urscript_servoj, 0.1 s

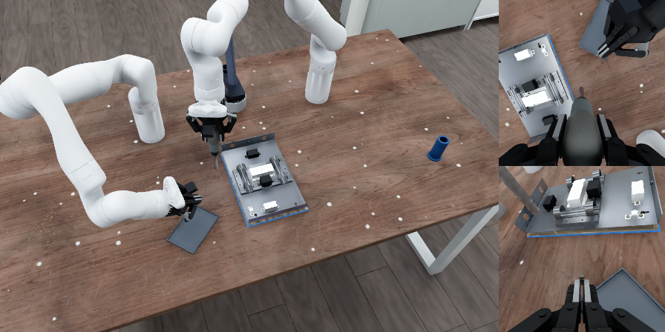R joints -41 62 -43 94 -3 64 101, 441 -260 77, -34 67 -66, 94 16 -31, 2. L joints 73 44 38 53 -25 89 -24, 378 -173 269, 1 0 -100, -34 -94 0, 34. Camera 1131 -337 1096, -58 21 -78, 32 95 1
servoj([-0.7072, 1.0739, -0.7426, 1.6375, -0.0495, 1.1131, 1.7553]) # right
rq_move(250) # right
servoj([1.2730, 0.7697, 0.6554, 0.9326, -0.4371, 1.5478, -0.4113]) # left
rq_move(153) # left

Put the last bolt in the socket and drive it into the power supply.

servoj([-0.7877, 1.2411, -0.8293, 1.6086, -0.0504, 1.2090, 1.9685]) # right
rq_move(254) # right
servoj([1.2688, 0.8340, 0.6661, 0.8197, -0.4793, 1.5903, -0.4481]) # left
rq_move(254) # left
